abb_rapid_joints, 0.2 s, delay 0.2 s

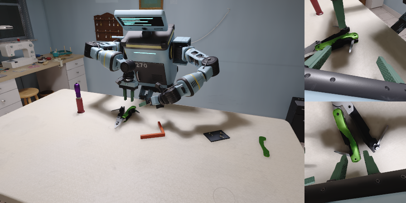R joints 126 9 -104 92 -85 78 -93, 478 8 106, 1 -3 -100, -9 -100 2, 38. L joints 113 47 -107 86 -27 63 -115, 484 143 92, -32 -80 -51, -85 48 -22, 110. Torso joints 379. Base. Camera 1522 535 601, -86 -31 -40, -33 94 0
T_ROB_R: MoveAbsJ [125.8,9.4,-104.2,92.4,-84.8,78.3,-93.4], vmax, fine, tool0;
T_ROB_R: g_MoveTo 38.3;
T_ROB_L: MoveAbsJ [112.9,46.5,-107.2,86.4,-27.4,62.9,-115.4], vmax, fine, tool0;
T_ROB_L: g_MoveTo 110.0;
Set_torso [379.1];
Set_base [0.0,0.0,0.0];

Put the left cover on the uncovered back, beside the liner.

Set_base [6.4,29.6,-2.3];
